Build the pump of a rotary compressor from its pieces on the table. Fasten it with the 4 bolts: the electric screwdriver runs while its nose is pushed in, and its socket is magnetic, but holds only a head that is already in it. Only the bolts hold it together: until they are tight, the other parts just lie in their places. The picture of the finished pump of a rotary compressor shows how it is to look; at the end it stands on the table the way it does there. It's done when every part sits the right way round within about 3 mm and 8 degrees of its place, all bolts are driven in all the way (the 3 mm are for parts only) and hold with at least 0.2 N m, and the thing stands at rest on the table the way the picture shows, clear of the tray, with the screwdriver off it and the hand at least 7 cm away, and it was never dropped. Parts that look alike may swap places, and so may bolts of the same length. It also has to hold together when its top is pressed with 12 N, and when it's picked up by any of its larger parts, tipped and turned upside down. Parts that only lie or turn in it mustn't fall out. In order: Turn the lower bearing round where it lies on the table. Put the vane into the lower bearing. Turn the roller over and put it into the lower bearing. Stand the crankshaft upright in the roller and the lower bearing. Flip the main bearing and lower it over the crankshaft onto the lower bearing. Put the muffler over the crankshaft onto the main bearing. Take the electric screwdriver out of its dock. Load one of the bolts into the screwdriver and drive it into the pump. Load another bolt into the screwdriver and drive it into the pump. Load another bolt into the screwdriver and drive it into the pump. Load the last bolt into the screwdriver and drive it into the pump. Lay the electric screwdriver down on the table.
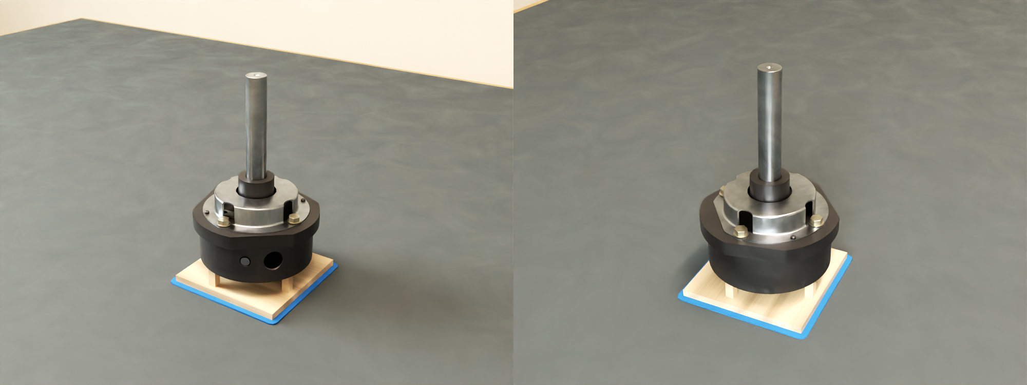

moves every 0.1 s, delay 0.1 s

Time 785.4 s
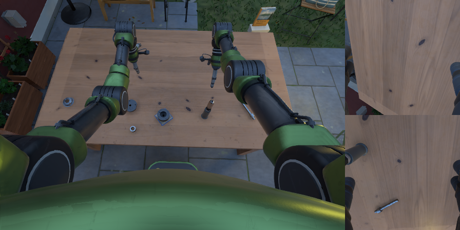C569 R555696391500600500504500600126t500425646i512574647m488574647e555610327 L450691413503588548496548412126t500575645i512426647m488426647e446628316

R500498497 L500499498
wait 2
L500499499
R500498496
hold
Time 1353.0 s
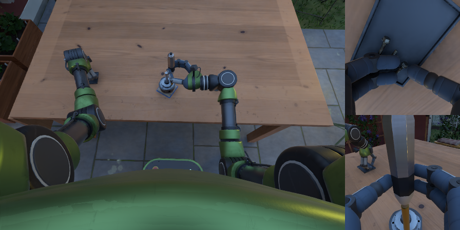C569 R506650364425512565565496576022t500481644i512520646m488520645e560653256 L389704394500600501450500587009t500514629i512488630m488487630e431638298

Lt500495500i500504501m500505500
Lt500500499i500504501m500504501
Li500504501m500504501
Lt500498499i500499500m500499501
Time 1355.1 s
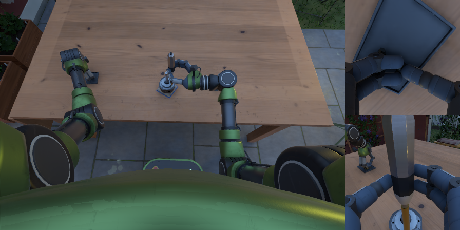C569 R506650364425512565565496576022t500481644i512520646m488520645e560652255 L386704393500600500450500587000t500508628i512492630m488494629e429637298

Lt500504500i500496499m500496500
L500500499i500497500
hold
Li500498501m500498501
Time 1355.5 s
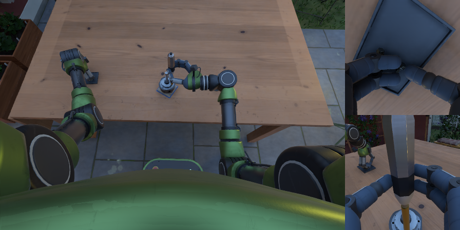C569 R506650363425512565565496576022t500481644i512520646m488520645e560652255 L385704393501600500450501587005t500512628i512490629m488491628e429637298

L501498499t500501500i500497501m500497501
L501495499
L502490499500497500500i500497501m500497501
L504484499500493500500m500499500
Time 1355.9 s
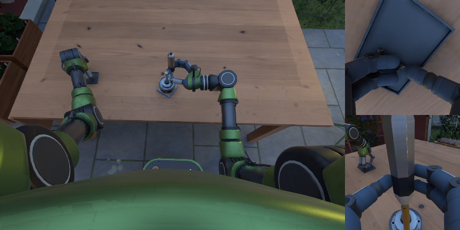C569 R498649363425512565565496576022t500481644i512520646m488520645e552652255 L377703392501600500450501586008t500513628i512487630m488488629e421637298

L507480500500487500500t500501501i500499500m500499501
L509477500500483501500
L509478500500481501500t500502501
L508482500500483501500m500499501
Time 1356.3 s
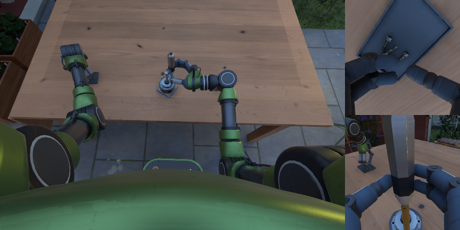C569 R506650363425512565565496576022t500481644i512520646m488520645e561652255 L388698393500600500438500578010t500513629i512486630m488487630e431637298

L506487500500487500500
L503491500500492500500
hold
hold
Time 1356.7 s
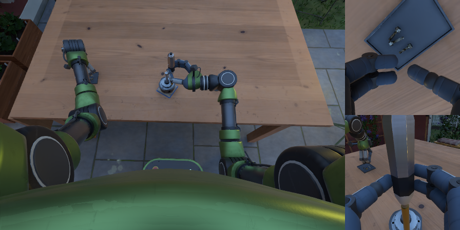C569 R506650363425512565565496576022t500481644i512520646m488520645e560652255 L389694393500600500427500569011t500515629i512486630m488487630e432637299

hold
L501499499
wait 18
Ri500478490
hold
hold
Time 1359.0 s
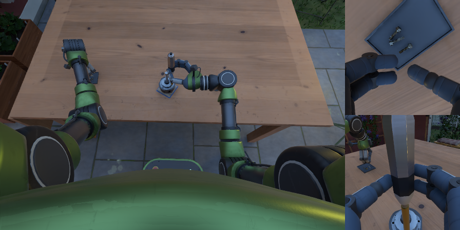C569 R506650363425512565565496576022t500481644i512520646m488520645e561652255 L389694393500600500427501568011t500515629i512486630m488487630e432637299

hold
hold
hold
hold
hold
hold
hold
hold
hold
hold
hold
hold
Ri500479491
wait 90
Ri500479492
L501502499500502500500
L501506499500505500500
L502513498500508500500
L502519498501510500500
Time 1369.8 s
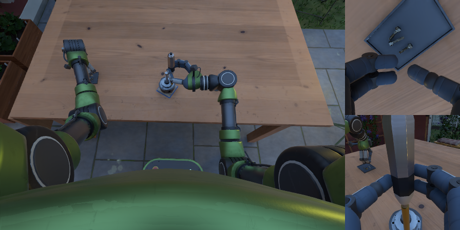C569 R506650363425512565565496576022t500481644i512520646m488520645e560652255 L389695393500600499429501571011t500515629i512486630m488487630e432637299

L502521498501509500500
L501521499501506500500
L500516499
L500511499
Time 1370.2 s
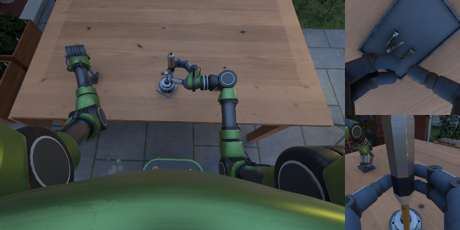C569 R506650363425512565565496576022t500481644i512520646m488520645e561652255 L390702393500600500436500577011t500515629i512486630m488487630e432638298

L500505499500501500500
hold
hold
hold
